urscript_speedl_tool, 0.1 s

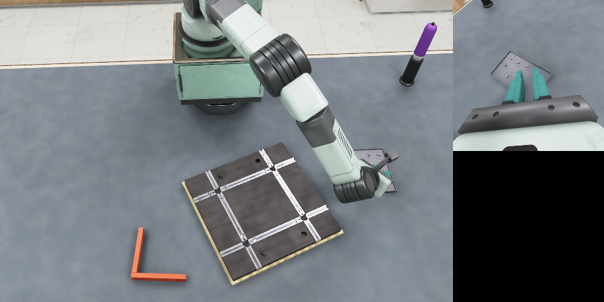R 413 1008 653, 55 62 56, 71 0 -71, 20. Camera 1071, 0 81 58, 100 0 0

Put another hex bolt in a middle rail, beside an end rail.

speedl(in_tool([-0.009, 0.034, 0.110, -0.03, 0.34, -0.02]), a=5)
rq_move(200)
